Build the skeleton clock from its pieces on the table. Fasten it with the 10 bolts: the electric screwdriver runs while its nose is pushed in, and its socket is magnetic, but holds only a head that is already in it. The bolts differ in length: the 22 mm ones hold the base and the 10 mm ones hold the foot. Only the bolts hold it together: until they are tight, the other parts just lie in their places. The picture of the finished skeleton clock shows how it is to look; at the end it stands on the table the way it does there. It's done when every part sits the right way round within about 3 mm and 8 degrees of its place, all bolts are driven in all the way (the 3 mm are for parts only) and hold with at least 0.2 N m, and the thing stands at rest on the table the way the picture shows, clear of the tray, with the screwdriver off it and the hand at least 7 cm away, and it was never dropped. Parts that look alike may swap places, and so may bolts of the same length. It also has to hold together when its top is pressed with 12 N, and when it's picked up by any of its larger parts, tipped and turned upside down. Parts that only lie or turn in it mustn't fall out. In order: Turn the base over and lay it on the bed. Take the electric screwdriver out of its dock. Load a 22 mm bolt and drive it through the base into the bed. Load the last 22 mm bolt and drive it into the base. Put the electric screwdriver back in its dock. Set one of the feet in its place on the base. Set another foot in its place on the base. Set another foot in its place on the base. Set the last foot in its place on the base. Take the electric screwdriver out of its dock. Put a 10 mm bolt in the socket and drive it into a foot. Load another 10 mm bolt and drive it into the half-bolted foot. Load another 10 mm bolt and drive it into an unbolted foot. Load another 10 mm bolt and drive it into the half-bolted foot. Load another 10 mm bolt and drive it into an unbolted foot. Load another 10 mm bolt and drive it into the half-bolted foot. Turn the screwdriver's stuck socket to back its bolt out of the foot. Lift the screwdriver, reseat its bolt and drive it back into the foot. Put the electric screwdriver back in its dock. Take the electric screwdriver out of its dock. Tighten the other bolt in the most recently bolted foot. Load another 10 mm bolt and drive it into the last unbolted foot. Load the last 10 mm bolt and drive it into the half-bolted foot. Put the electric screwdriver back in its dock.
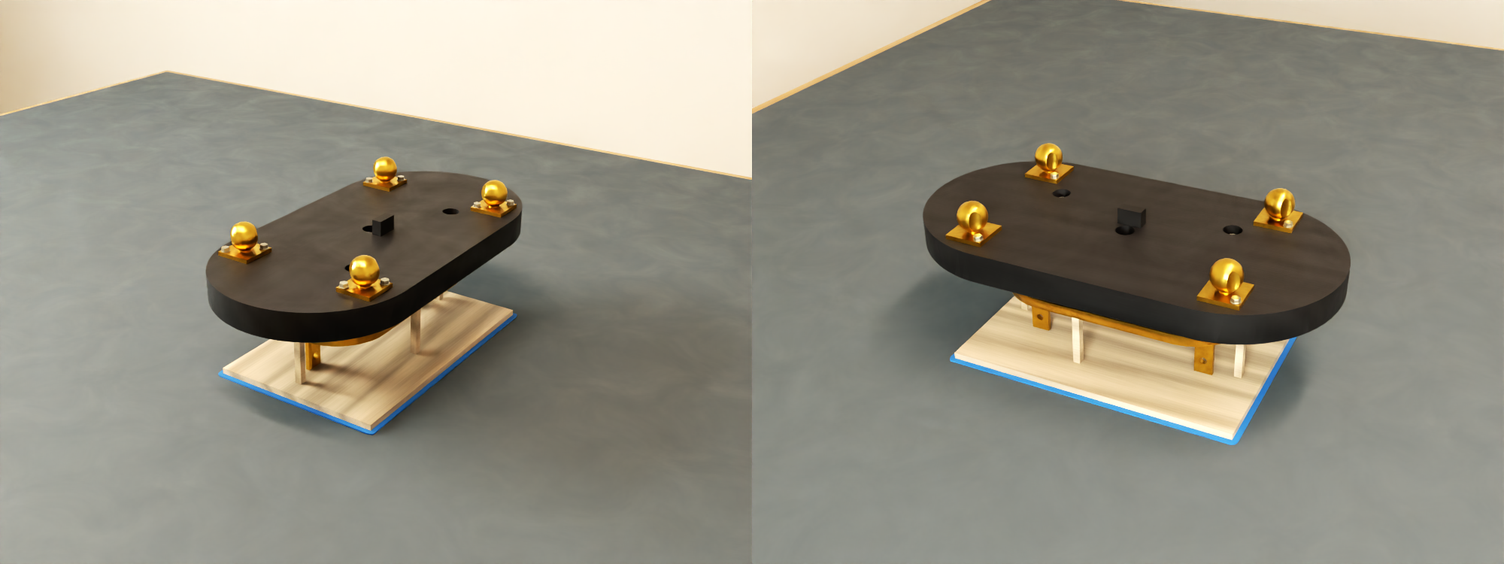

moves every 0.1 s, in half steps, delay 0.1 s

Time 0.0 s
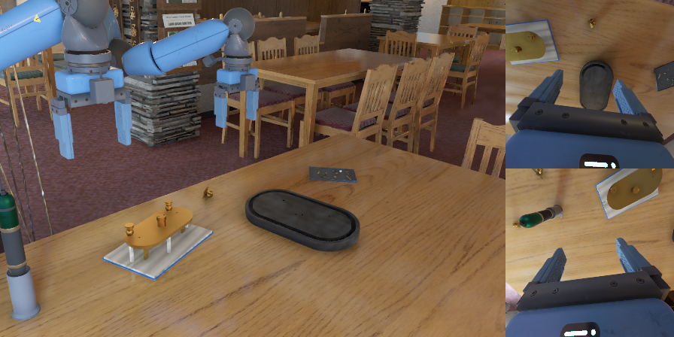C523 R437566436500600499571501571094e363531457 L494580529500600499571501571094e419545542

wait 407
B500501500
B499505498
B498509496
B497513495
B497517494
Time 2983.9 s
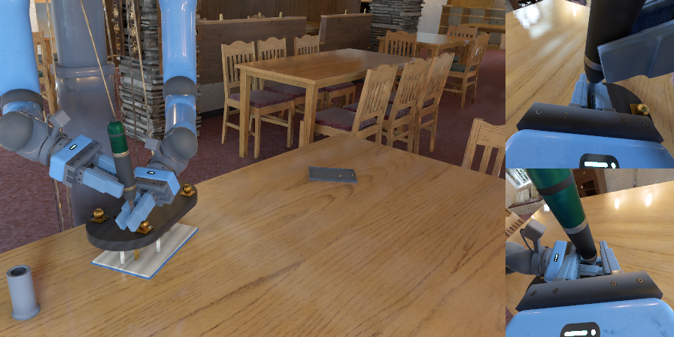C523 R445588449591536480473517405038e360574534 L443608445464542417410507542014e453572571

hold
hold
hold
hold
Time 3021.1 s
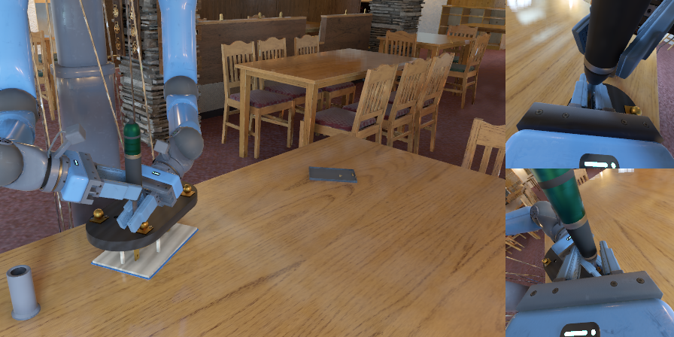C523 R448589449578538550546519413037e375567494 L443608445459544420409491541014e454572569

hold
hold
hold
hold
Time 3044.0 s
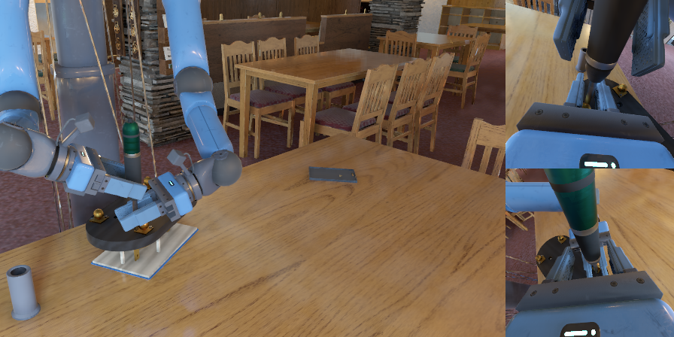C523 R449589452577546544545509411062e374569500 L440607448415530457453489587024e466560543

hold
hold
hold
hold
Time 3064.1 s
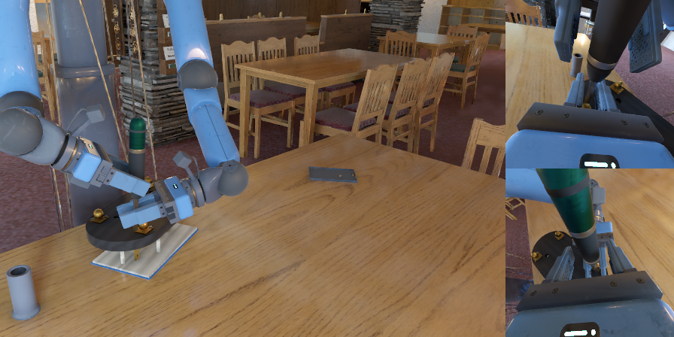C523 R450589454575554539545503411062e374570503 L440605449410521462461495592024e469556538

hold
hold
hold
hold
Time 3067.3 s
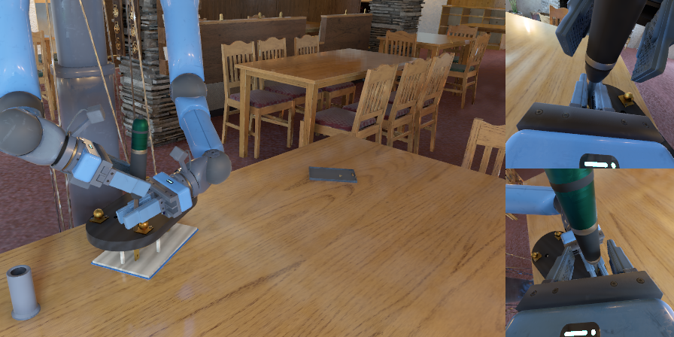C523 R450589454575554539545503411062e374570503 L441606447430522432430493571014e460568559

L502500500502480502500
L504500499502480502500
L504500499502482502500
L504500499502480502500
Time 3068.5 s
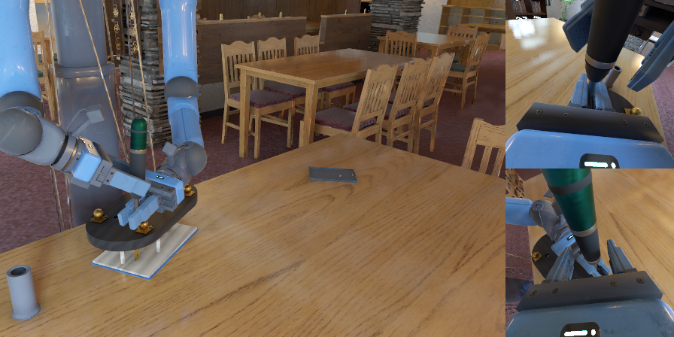C523 R450589454575554539545503411062e374570503 L443606445457523413410492542014e454572572

hold
hold
L500502502500500502515
L500502502500500502510
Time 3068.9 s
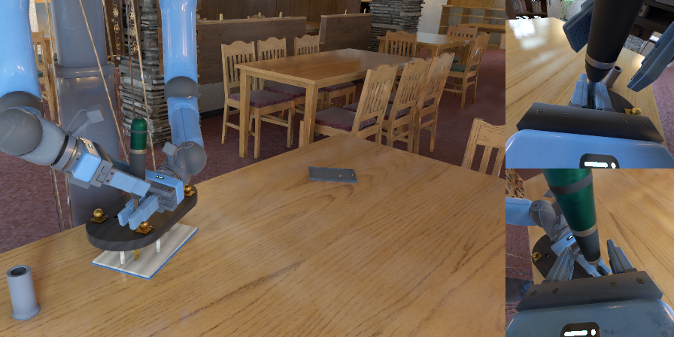C523 R450589454575554539545503411062e374570503 L443606445457523412410492542014e454573572

hold
hold
hold
hold
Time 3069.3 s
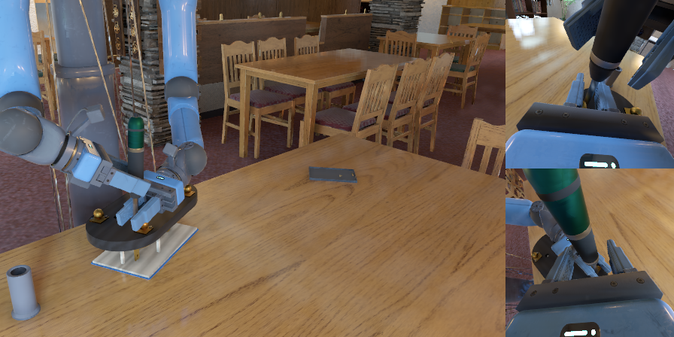C523 R450589454575554539545503411062e374570503 L443606445457523413410491542024e454573572

hold
R498498500498500500500
L498498500500504500500
R500500502498500500500 L494500503500516498500
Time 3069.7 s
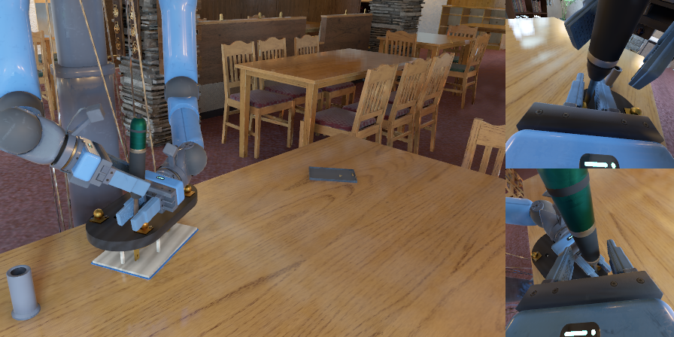C523 R450589454574554539545502411062e374570503 L443606445457523413410491542024e454573572

L492500503498526498500
R500500500498500500500 L494498503496532501500
L495498505498534500500
L493498507498532498500
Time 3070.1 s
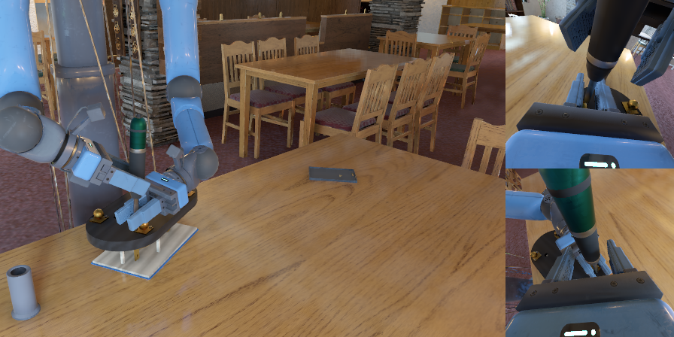C523 R450589454574555538545501411062e374570503 L442606446440521423420492560024e457571566

L493498507498532498500
R498500502 L493498507498532498500
L493498507498532498500
L493500507498532500500
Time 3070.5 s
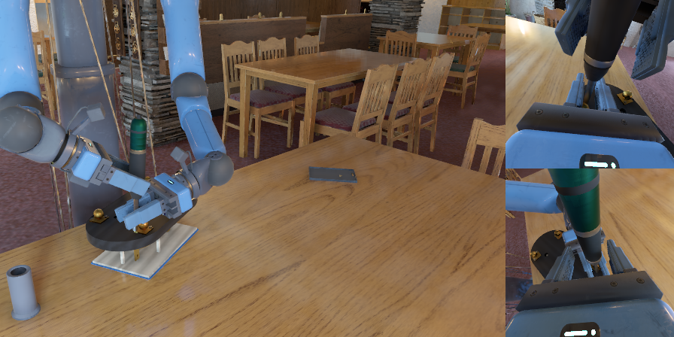C523 R450589454574555538545501411062e373570504 L441606448424521439436495577024e461567556

L497500507498532500500
L497498509498532498500
L497498509498528498500
L497498507498516500500
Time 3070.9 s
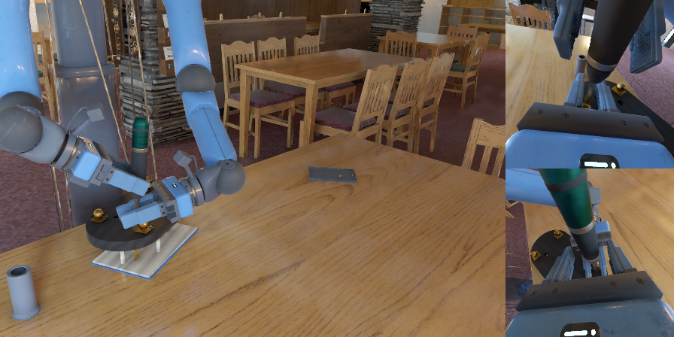C523 R450589454574555538545501411062e373570504 L440605449412520458456497590024e467560543

hold
hold
L500500500
hold
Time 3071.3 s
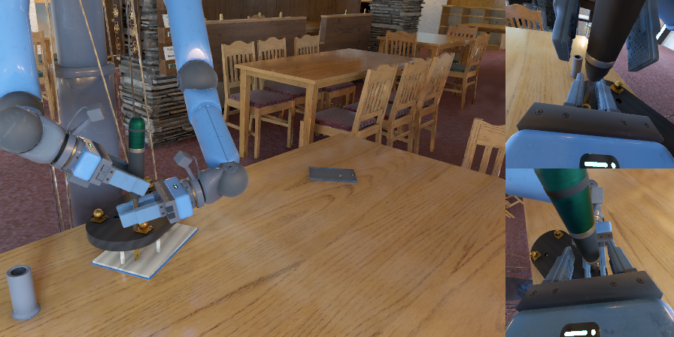C523 R450589454574555538545501411062e373570504 L439605450410519462460498592024e469556538

hold
hold
hold
hold
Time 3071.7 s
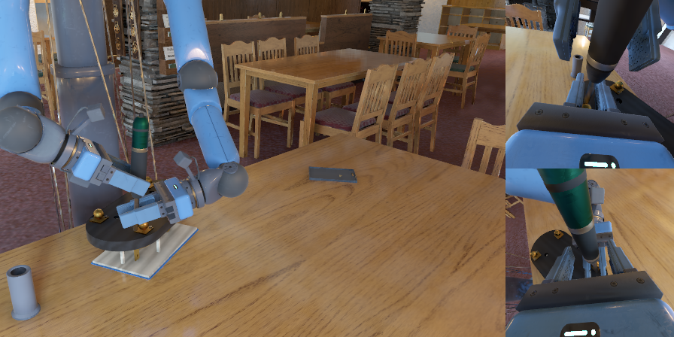C523 R450589454574555538545501411062e373570504 L439605449410519461460498592024e469556538

hold
hold
hold
hold
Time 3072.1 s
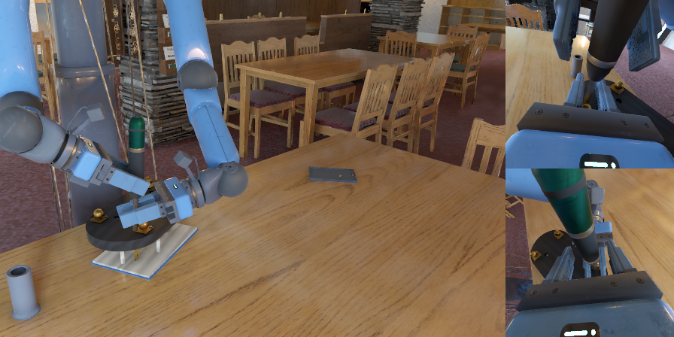C523 R450589454574555538545501411062e373570504 L439605450410519461460498592024e469556538

hold
hold
hold
hold
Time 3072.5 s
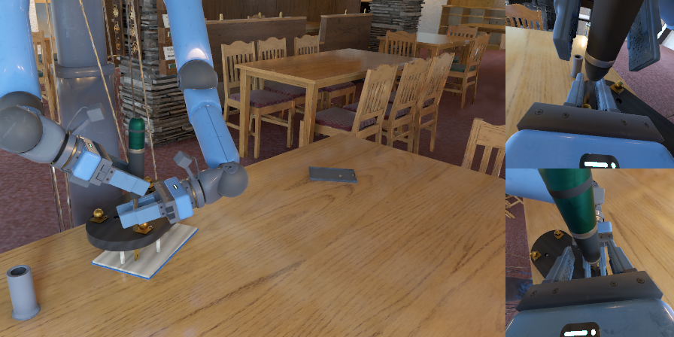C523 R450589454574555538545501411062e373570504 L439605450410519461460498592024e469556538

hold
hold
hold
hold
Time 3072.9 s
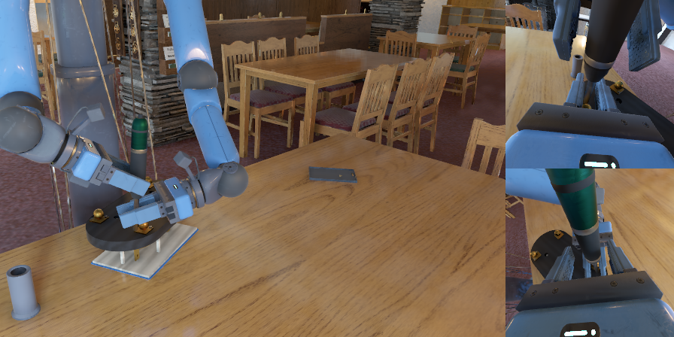C523 R450589454574555538545501411062e373570504 L439605450410519461460498592024e469556538

hold
hold
hold
hold
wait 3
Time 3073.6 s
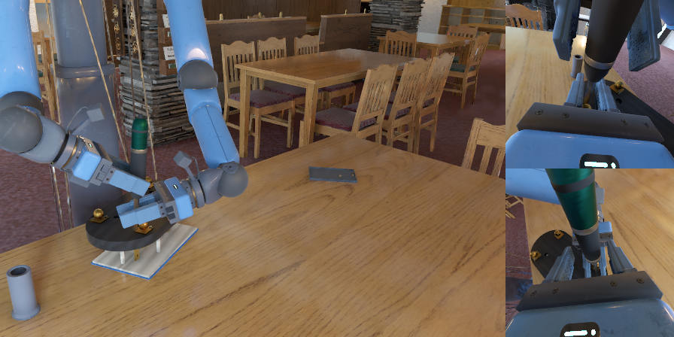C523 R450589454574555538545501411062e373570504 L439605450410519461460498592024e469556538

hold
hold
hold
hold
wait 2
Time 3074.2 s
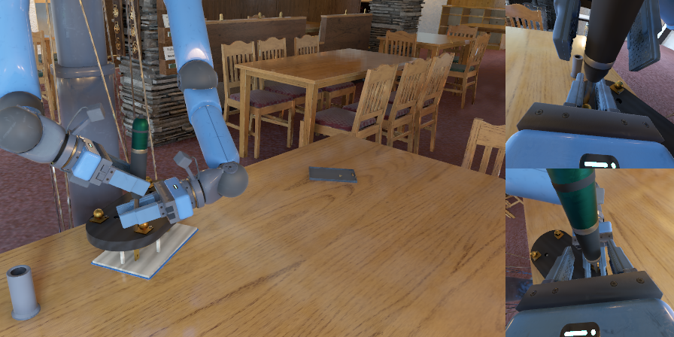C523 R450589454574555538545501411062e373570504 L439605450410519461460498592024e469556538

hold
hold
hold
hold
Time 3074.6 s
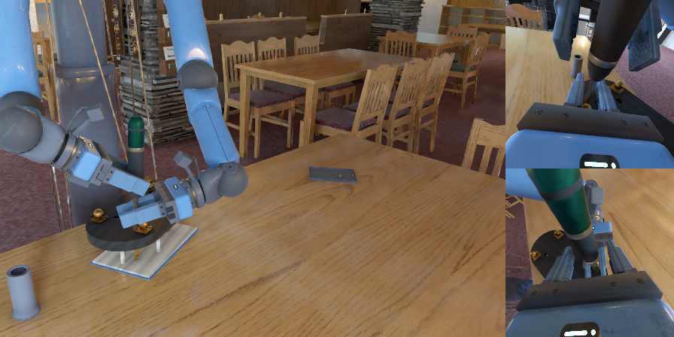C523 R450589454574555538545501411062e373570504 L439605450410519461460498592024e469556538

hold
hold
hold
L500500500500500498503
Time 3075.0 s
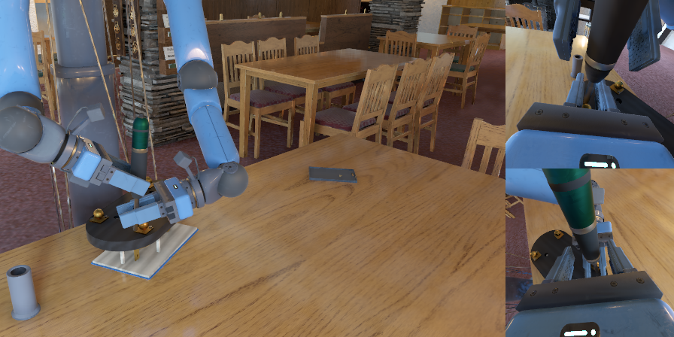C523 R450589454574555538545501411062e373570504 L439605450410519461460498592024e469556538

hold
L498498500499500496500
L498498500500500498476
hold
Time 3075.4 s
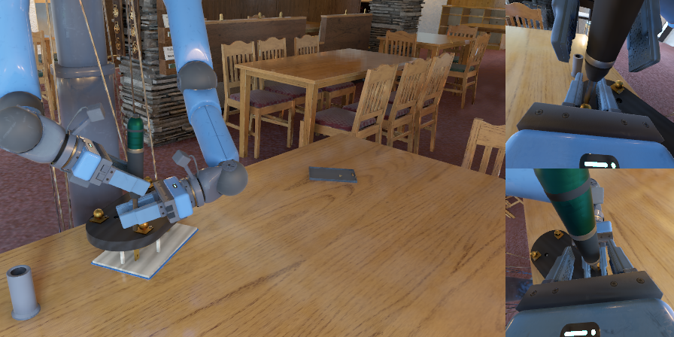C523 R450589454574555538545501411062e373570504 L439605449410521461460499592027e468557539

hold
hold
hold
hold
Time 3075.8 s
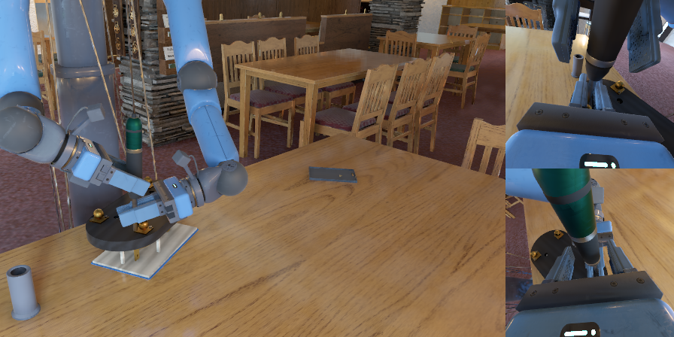C523 R450589454574555538545501411062e373570504 L439605449410521461460499592014e468557539

hold
hold
hold
L500500500502494500500
L500500498502486500500
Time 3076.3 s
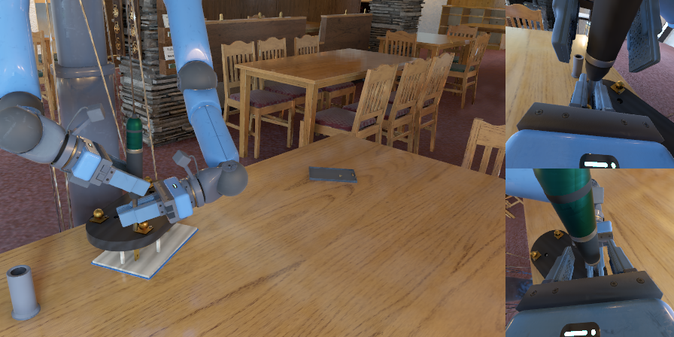C523 R450589454574555538545501411062e373570504 L439605449410520461460499592014e468557539

L500500498500482500500
L502500498502480500500
L502500498502480500500
L502500498502480500500
